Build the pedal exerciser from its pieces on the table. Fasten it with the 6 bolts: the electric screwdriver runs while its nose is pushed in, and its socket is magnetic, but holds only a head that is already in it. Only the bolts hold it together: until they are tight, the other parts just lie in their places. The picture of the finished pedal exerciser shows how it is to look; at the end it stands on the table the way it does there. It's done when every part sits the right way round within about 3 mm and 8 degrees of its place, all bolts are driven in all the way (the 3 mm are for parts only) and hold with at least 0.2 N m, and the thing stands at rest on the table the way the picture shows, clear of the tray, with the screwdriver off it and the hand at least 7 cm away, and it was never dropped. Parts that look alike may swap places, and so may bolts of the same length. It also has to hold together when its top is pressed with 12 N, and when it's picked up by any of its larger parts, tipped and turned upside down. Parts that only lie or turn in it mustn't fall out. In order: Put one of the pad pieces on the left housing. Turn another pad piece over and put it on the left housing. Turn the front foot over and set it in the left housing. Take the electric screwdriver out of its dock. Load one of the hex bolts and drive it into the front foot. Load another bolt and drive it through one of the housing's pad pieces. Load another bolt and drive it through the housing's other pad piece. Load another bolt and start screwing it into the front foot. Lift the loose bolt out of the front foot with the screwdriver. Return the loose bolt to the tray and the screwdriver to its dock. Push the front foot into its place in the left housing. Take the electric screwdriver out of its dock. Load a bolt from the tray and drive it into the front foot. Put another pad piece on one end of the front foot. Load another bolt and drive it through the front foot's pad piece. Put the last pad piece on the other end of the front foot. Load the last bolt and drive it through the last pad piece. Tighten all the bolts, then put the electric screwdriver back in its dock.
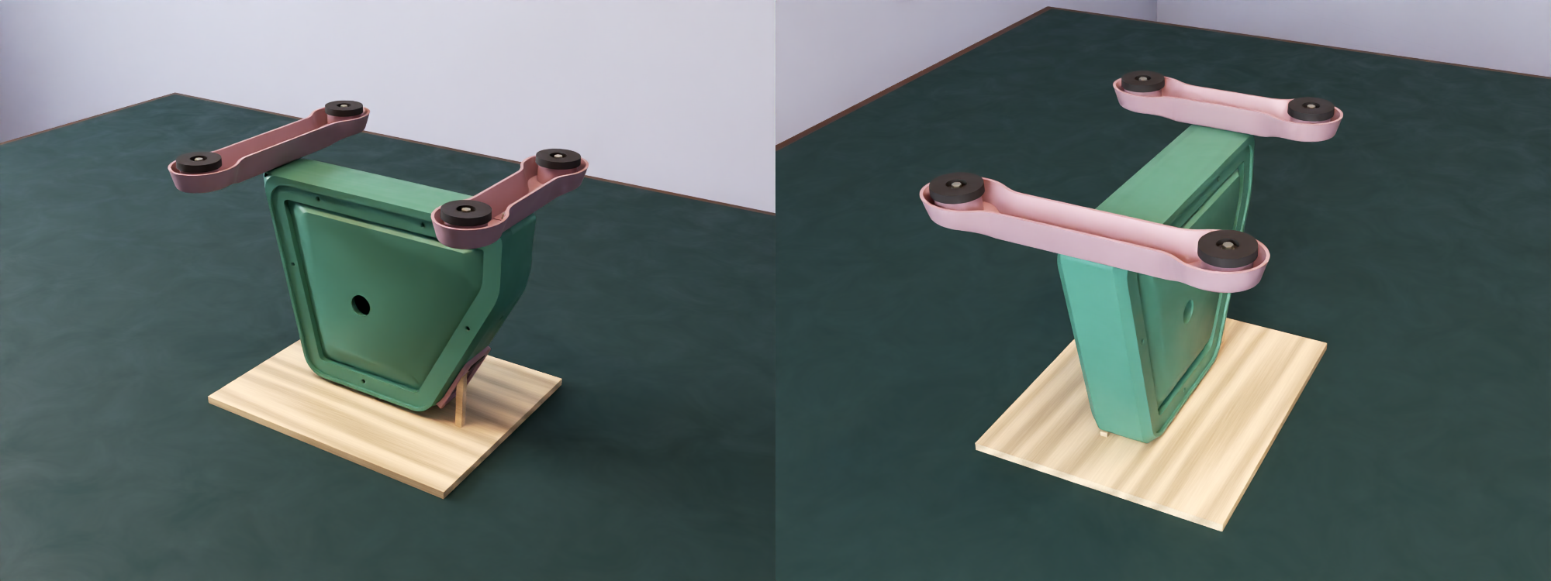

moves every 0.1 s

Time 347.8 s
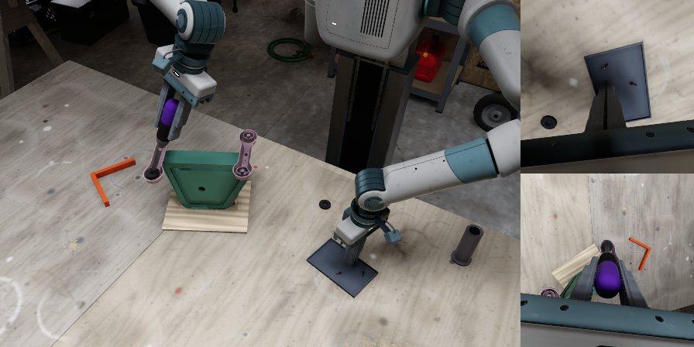C544 R452660450463593501431471566033e440599527 L558740425497600505423501436002e633630423

hold
hold
R501501501
hold
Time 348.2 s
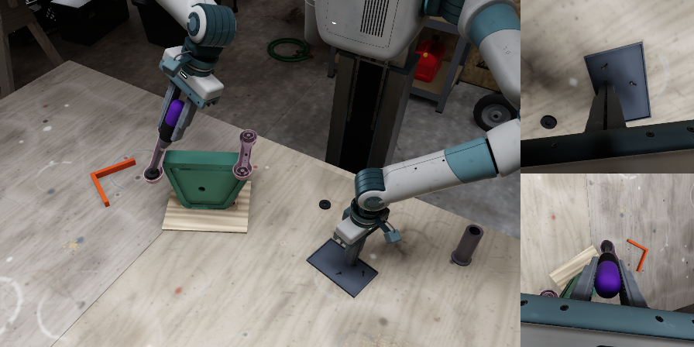C544 R453660451460592501431469566033e442597526 L558740425497600505423501436002e633630423

hold
hold
hold
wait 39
R500500501500500499500 L500497501
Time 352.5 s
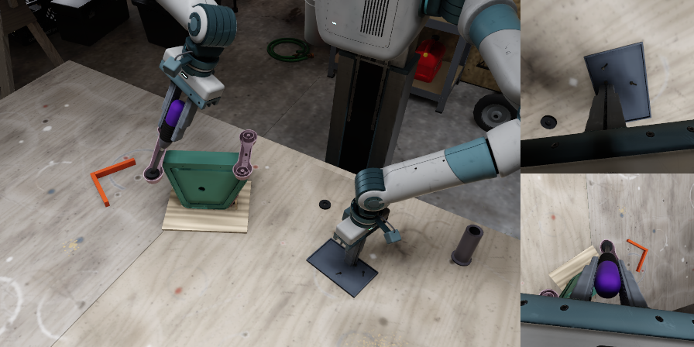C544 R453660451460591501431469566033e442597526 L558740425497600505423501436002e633630423

R501498501 L501495501
R501496501 L501491501
R502492502 L500487502
R505488502 L499483503501503501500
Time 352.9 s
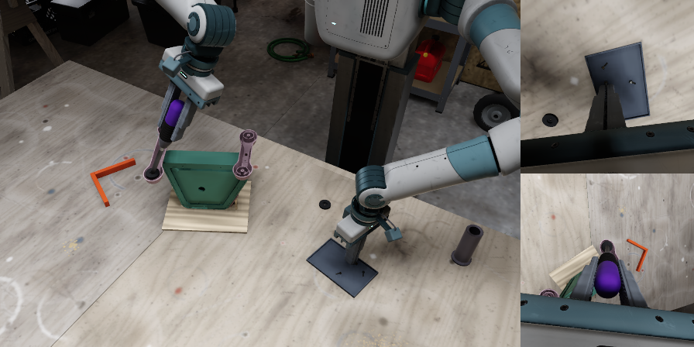C544 R453660450460592501431469566033e442597526 L558739425497600505423501436002e634629423

R508483503500499499500e504486500 L498480505502507502500
R515482503500498498500e507480499 L497479508503514505500
R522482503501496497500 L494479510505521508500
R532484503502494495500 L490479512506529512500
